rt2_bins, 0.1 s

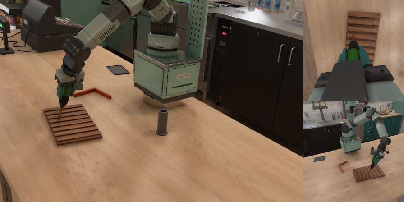R 525 57 167, 4 -45 -89, -100 -8 0, 36. Camera 1018 1282 736, -54 -73 -41, -82 57 6

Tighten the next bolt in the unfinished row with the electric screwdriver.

0 129 126 131 135 128 128 184
